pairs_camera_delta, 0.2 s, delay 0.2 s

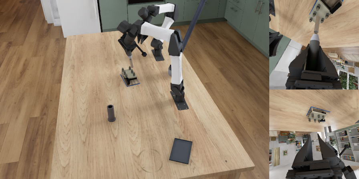R 41 -346 1894, -41 91 -7, 81 33 -48, 22. L -35 -243 1695, -26 28 92, -75 55 -38, 32. Camera 1064, -4 -80 -60

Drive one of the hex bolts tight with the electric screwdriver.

R: rotation rx=-0.1 ry=-0.1 rz=+0.0 | L: position x=+24 y=-1 z=+36 rotation rx=-6.0 ry=+3.2 rz=+11.5 grip=-5
